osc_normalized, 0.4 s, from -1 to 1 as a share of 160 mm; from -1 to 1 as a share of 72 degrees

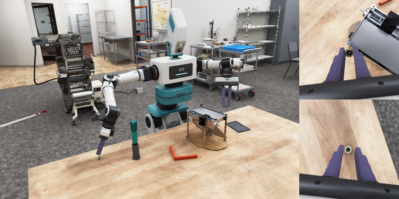R 366 -710 57, -17 -34 -92, -90 44 0, 28. L 567 38 238, 29 -22 -93, -60 -80 0, 19. Base. Camera 1533 -942 768, -85 41 -34, 45 89 -5

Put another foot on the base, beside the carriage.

[-0.001, -0.009, -0.024, 0.000, 0.000, 0.000, 0.56, 0.015, -0.013, -0.006, 0.000, 0.000, 0.000, 1.00, 0.000, 0.000, 0.000]
